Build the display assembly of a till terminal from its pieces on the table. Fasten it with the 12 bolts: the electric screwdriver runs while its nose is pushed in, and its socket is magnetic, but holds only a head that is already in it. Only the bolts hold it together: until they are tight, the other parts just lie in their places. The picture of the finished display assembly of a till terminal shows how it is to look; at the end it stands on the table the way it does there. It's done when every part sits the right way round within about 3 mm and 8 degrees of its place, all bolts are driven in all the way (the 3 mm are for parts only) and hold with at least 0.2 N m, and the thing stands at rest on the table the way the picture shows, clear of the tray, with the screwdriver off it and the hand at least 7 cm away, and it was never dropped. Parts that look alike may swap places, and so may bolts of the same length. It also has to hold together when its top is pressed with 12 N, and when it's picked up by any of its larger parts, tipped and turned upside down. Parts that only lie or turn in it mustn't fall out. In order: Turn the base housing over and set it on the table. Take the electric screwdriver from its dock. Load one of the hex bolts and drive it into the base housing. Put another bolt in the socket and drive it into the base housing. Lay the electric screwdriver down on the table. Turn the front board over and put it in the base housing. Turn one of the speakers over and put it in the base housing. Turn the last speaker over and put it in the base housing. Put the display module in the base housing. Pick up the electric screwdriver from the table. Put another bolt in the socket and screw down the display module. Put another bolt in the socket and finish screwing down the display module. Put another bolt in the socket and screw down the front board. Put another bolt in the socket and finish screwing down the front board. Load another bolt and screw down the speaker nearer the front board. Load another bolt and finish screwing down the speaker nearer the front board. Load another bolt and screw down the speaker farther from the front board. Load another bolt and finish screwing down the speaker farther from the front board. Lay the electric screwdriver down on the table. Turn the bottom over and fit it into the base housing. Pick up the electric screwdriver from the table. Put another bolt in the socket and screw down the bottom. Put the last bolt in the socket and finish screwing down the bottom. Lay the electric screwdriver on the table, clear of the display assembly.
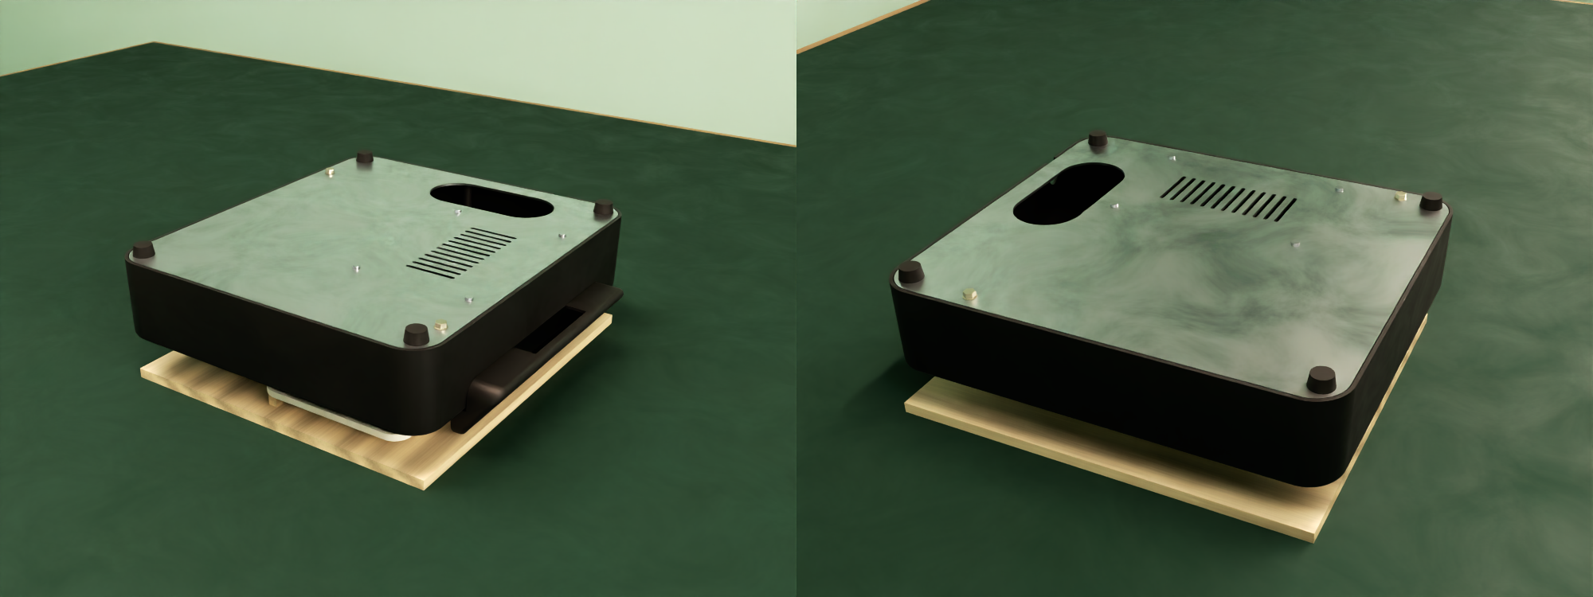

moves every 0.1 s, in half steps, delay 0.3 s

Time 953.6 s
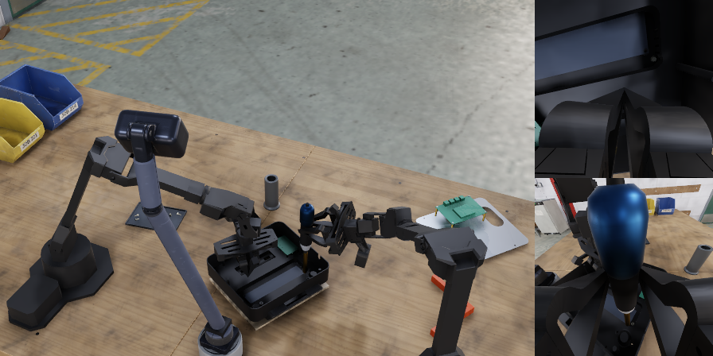C540 R516779541411529535537500593029 L480815535496600498409495459000

R497480510
R501480510
hold
hold
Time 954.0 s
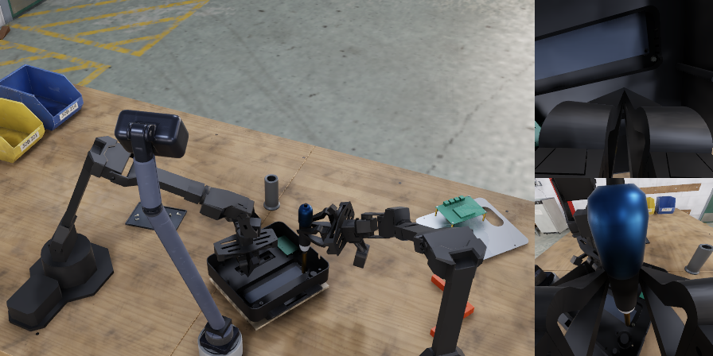C540 R515780541411530535537500593029 L480815535496600498409495459000

hold
hold
hold
hold
